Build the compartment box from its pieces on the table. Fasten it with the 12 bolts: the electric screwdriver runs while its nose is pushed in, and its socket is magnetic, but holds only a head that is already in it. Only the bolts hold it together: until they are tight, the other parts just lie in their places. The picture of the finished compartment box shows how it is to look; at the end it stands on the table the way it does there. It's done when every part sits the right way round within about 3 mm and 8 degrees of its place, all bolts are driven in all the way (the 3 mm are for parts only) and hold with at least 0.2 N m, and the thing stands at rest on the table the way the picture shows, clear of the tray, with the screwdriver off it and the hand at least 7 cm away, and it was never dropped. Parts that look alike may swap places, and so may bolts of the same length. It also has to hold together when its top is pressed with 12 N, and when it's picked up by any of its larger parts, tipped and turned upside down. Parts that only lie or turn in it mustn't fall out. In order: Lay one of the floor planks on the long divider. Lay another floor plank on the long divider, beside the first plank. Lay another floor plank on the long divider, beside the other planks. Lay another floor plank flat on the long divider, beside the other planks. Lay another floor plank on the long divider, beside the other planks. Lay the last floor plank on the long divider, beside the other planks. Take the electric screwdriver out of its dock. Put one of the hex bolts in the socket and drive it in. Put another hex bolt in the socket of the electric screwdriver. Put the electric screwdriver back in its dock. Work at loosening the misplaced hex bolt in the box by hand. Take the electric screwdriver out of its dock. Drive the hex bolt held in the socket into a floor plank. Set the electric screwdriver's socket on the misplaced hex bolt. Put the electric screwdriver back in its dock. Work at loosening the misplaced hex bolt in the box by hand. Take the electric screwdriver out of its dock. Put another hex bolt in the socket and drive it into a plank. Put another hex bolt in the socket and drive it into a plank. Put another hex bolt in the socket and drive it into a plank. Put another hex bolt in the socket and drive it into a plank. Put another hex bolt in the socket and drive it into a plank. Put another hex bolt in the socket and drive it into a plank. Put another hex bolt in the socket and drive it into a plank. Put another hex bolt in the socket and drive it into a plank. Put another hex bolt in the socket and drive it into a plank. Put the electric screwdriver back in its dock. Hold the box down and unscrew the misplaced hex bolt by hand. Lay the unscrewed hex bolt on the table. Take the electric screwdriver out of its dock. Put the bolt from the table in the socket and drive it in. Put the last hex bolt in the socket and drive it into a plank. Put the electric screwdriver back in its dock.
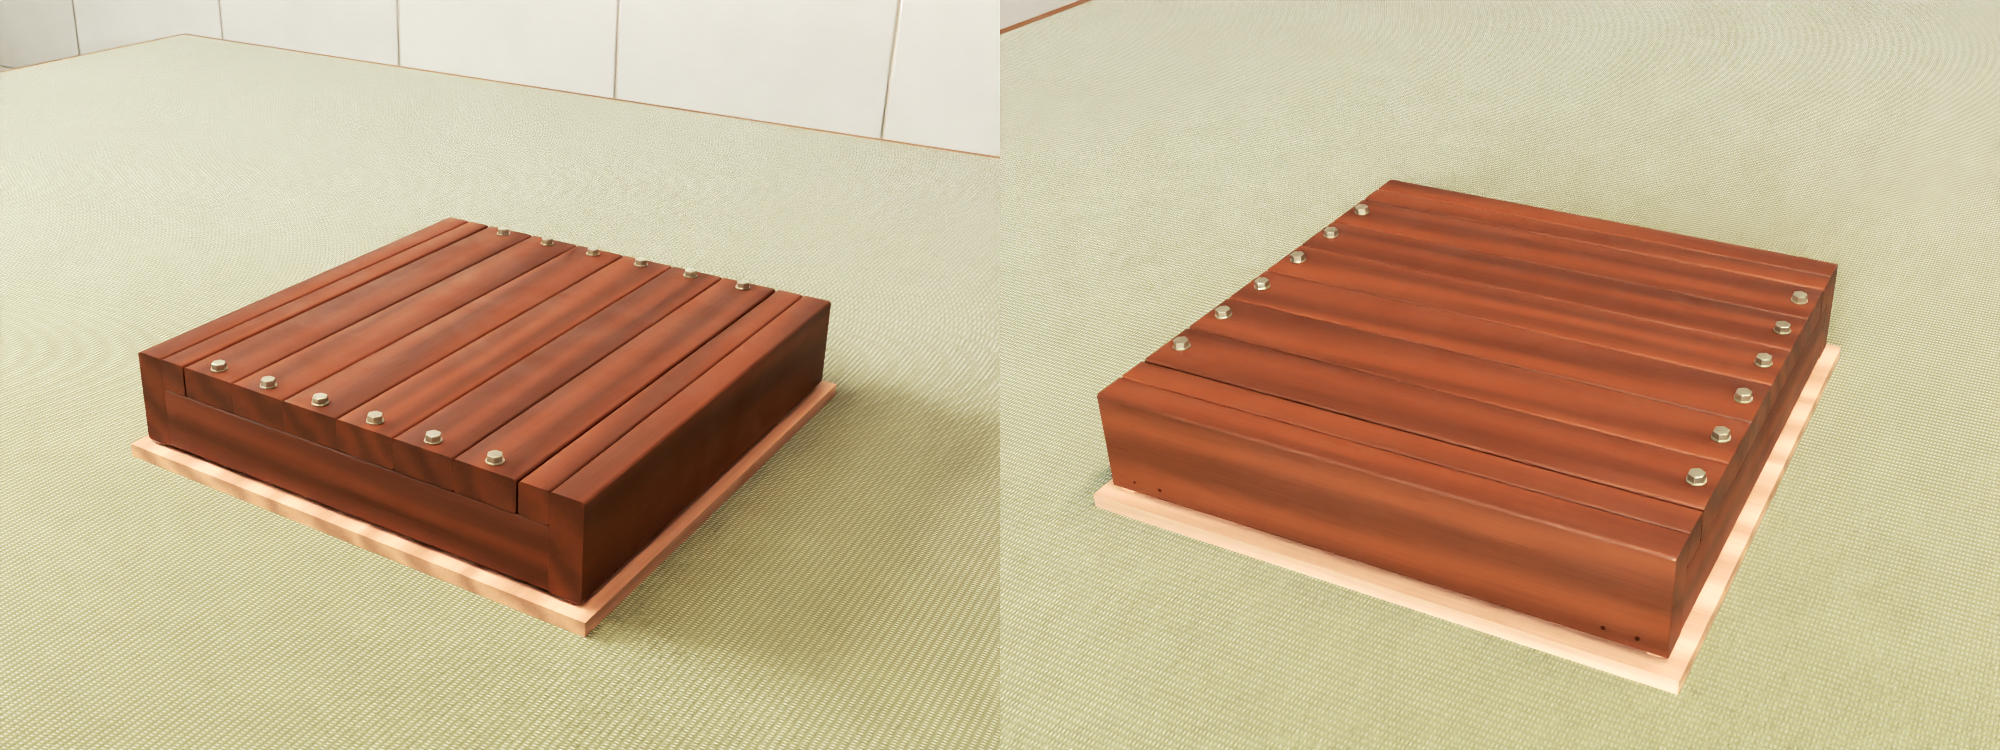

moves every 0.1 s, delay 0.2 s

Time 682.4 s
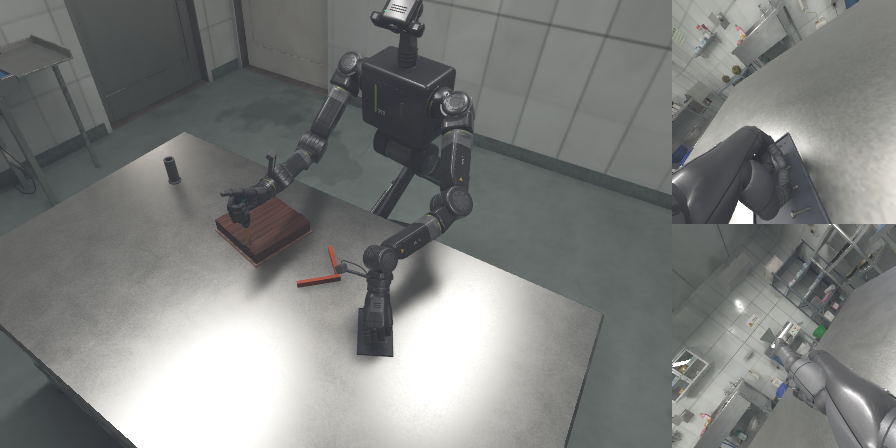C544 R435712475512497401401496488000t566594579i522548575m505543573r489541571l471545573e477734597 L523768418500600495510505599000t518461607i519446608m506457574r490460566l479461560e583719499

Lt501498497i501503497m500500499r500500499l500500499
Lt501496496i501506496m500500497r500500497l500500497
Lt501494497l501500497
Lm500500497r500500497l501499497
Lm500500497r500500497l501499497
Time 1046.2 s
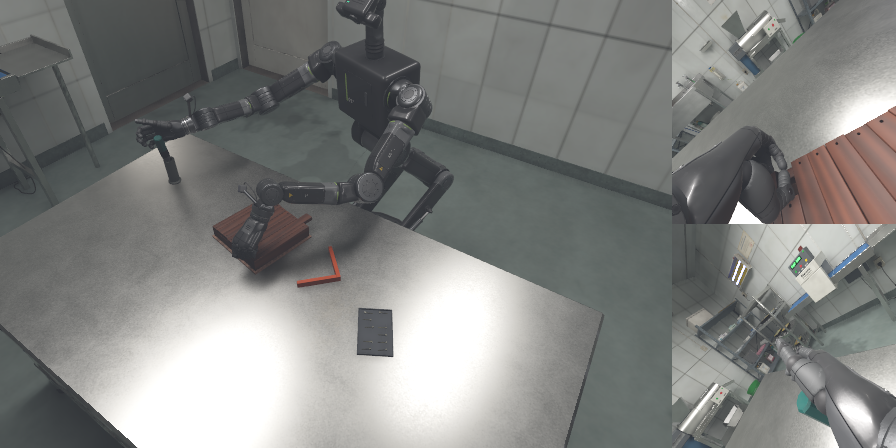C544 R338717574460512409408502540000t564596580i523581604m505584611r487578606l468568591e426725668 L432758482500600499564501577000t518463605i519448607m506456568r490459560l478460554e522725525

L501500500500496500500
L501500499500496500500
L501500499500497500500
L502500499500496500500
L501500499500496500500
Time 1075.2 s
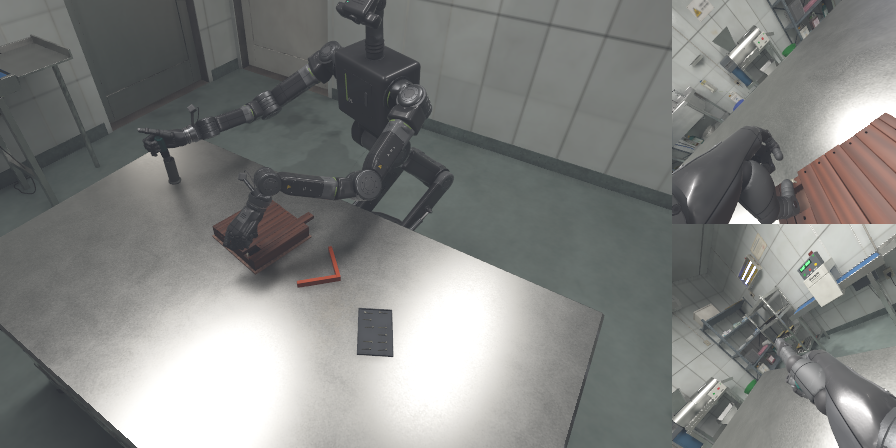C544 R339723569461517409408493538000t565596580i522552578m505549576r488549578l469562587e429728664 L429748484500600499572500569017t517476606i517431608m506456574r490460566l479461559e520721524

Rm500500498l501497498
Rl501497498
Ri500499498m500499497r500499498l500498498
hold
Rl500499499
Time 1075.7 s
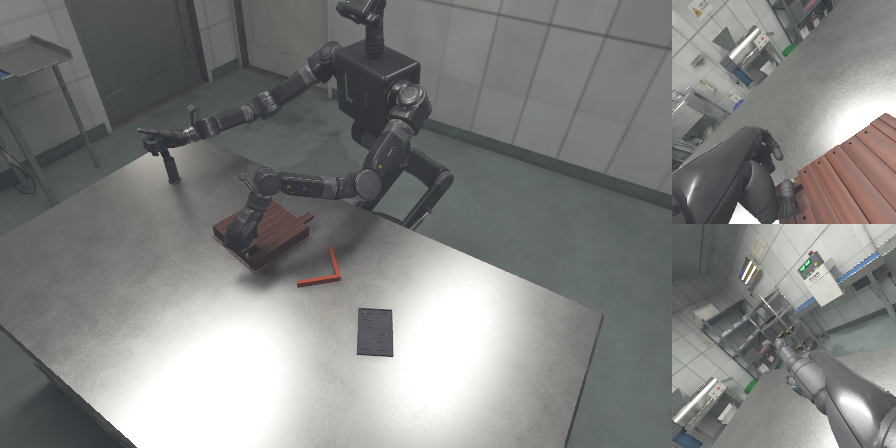C544 R339724569461517409408493538000t565596580i522551577m505550577r488549576l470557584e429728664 L429748484500600499572500569017t517476606i517431608m506456574r490460566l479461559e520721524

Ri500499497r500499498l500499499
hold
Rm500499497l500499499
R501497500r500499498
R501496501498501500500
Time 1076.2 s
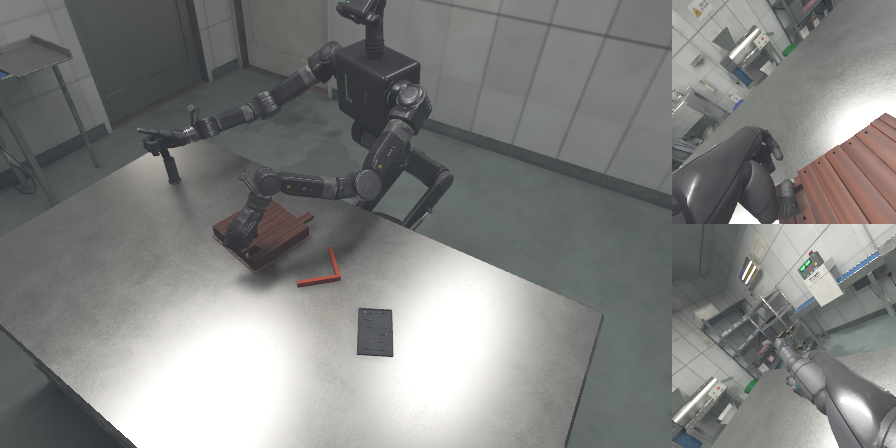C544 R339724569461517409408493538000t565596580i522550576m505549576r488548576l470555582e429728664 L429748484500600499572500569017t517476606i517431608m506456574r490460566l479461559e520721524

R501494503496501501500l500499499
R502492505494500501500i500499497r500499497
R502491507492500501500m500500497
R502491508492500501500l500499499
R502492508492500501500m500500497
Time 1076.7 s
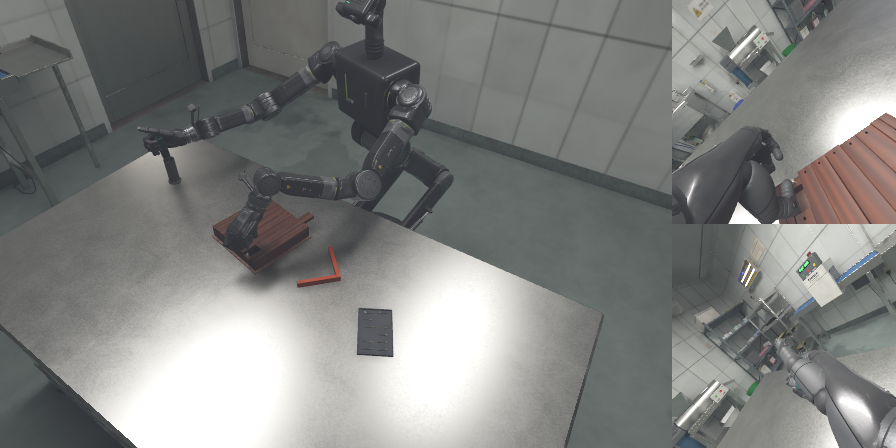C544 R339722570461513409408494539000t565596580i522549575m505548575r488547575l470554581e429729664 L429748484500600499572500569017t517476606i517431608m506456574r490460566l479461559e520721524

R502491508492500501500
R501490507494501501500l501499499
R501488505497501501500m500500497
R501487503499500500500
R501486502l500499499
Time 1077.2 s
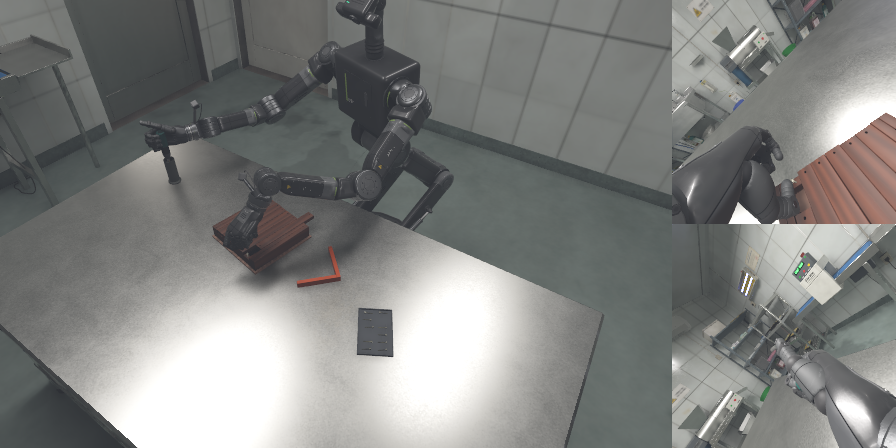C544 R339718574460500408408498540000t565596580i522549575m505547575r488546575l470553580e432733665 L429748484500600499572500569017t517476606i517431608m506456574r490460566l479461559e520721524

R501481501
R501477500
R501471501l500499499
R502469500
R502468500
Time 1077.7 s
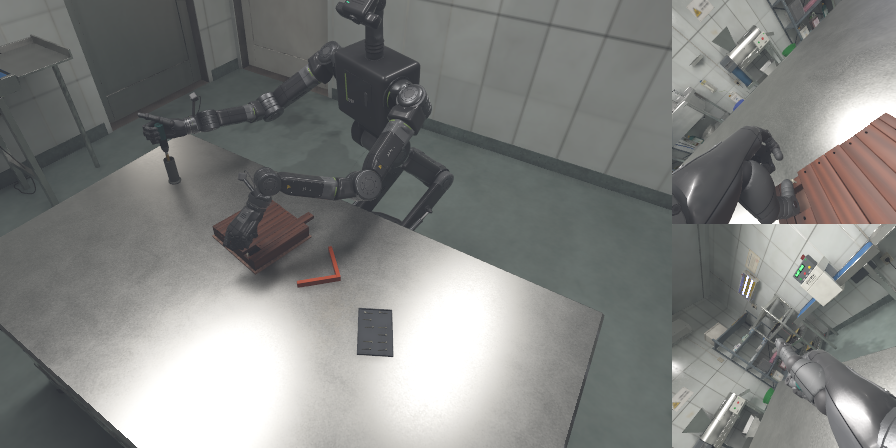C544 R339710575460498408408499540000t565596580i522549575m505547575r488546575l471552578e430730666 L429748484500600499572500569017t517476606i517431608m506456574r490460566l479461559e520721524

R501468500l500499499
R501468500
R502470500
R502475501l500499499
R501481501
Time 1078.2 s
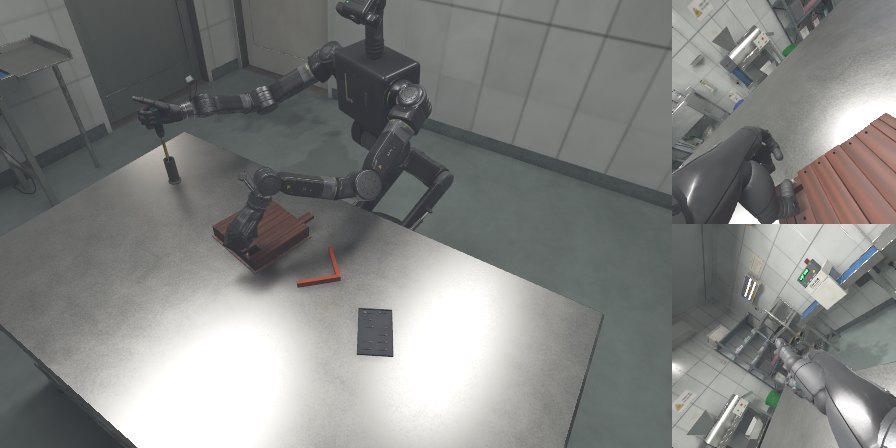C544 R339695575460498408408499540000t565596580i522549575m505547575r488546575l471550577e426723667 L429748484500600499572500569017t517476606i517431608m506456574r490460566l479461559e520721524

R501490501
Rl500499499e498496501
hold
hold
Rm500500497l500499499
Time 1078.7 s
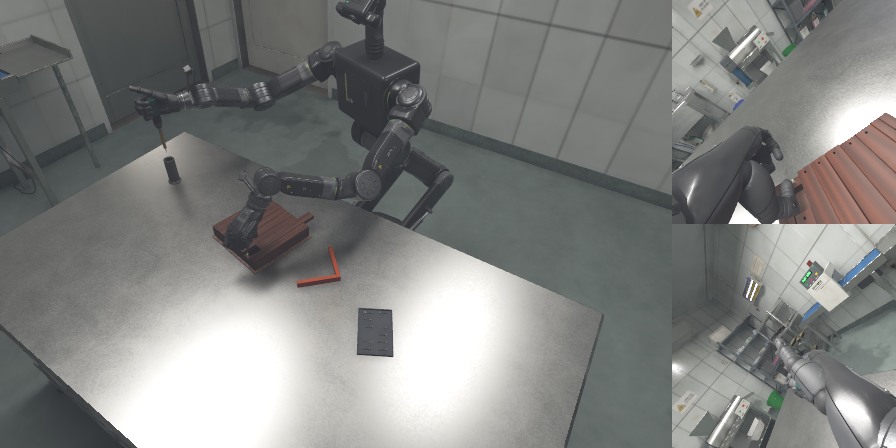C544 R339688575460499408408499540000t565596580i522549575m505547575r488546575l471549576e423719667 L429748484500600499572500569017t517476606i517431608m506456574r490460566l479461559e520721524

hold
hold
Rl500499499
hold
hold
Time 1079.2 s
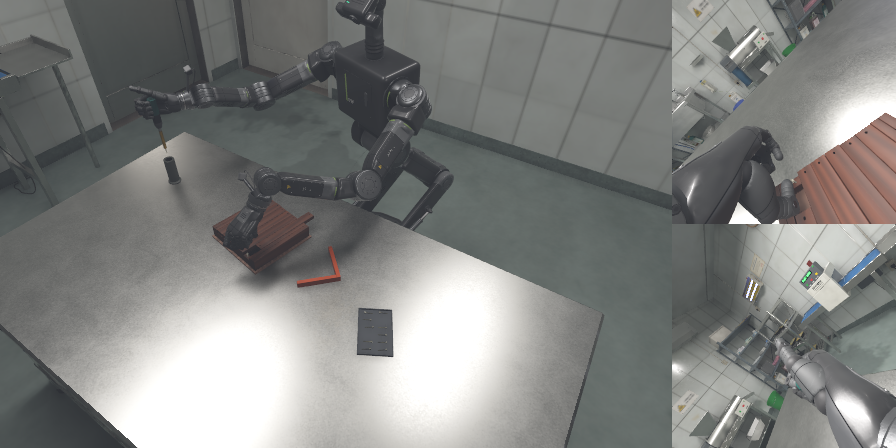C544 R339688575460498408408499540000t565596580i522549575m505547575r488546575l471548575e423719667 L429748484500600499572500569017t517476606i517431608m506456574r490460566l479461559e520721524

Rm500500497
hold
hold
hold
hold
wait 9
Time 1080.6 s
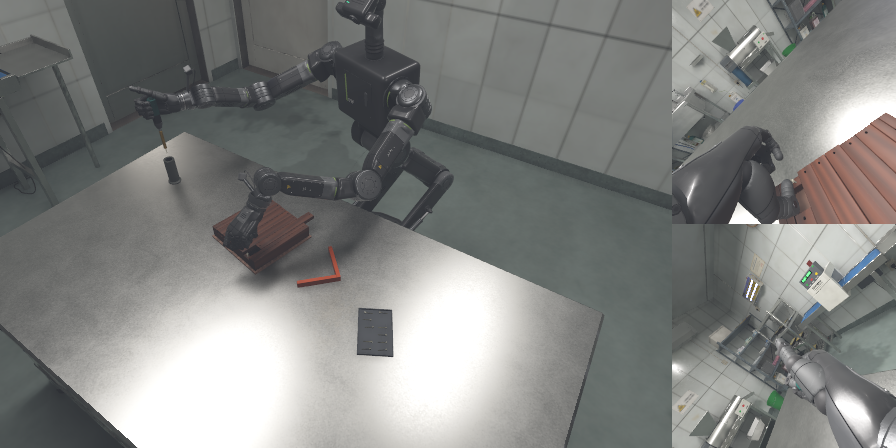C544 R339688575460498408408499540000t565596580i522549575m505547575r488546574l471548575e423719667 L429748484500600499572500569017t517476606i517431608m506456574r490460566l479461559e520721524

hold
hold
hold
hold
hold
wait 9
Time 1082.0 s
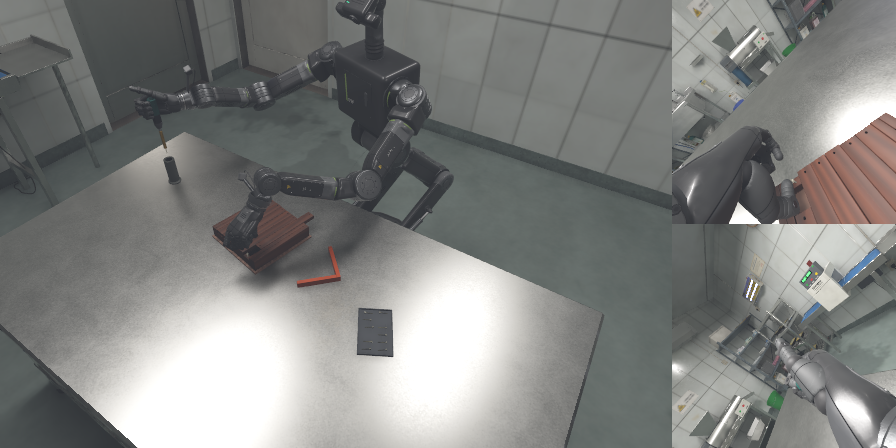C544 R339688575460498408408499540000t565596580i522549575m505547575r488546574l471548575e423719667 L429748484500600499572500569017t517476606i517431608m506456574r490460566l479461559e520721524

hold
hold
R501497500 L501498501t500502500i499498500
R501488500 L501489501t500503500i499497500
R501477500 L502476501
R502470501 L505465502500502502500
